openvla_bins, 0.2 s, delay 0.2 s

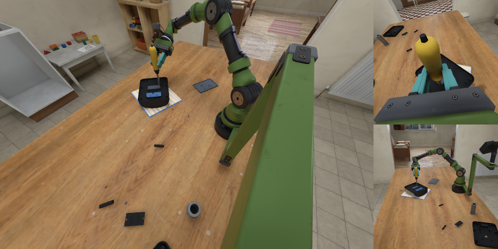R -162 -320 657, -40 91 -2, -88 -39 27, 33. Camera 537, 0 -59 -81

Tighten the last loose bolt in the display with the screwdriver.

127 119 117 127 123 124 64
